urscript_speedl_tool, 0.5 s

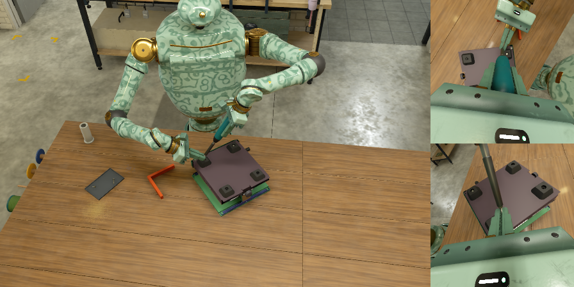R -91 1212 1054, 81 58 6, 9 -1 -100, 3. L 0 1069 1062, -48 88 -4, -19 -6 98, 31. Base. Camera 1385, -2 73 68, 100 3 0

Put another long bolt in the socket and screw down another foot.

speedl(in_tool([0.002, 0.000, 0.001, 0.00, 0.01, 0.00]), a=5) # right
rq_move(255) # right
speedl(in_tool([0.001, 0.004, 0.000, 0.00, -0.01, -1.42]), a=5) # left
rq_move(205) # left
set_base([0.000, 0.000, 0.000])
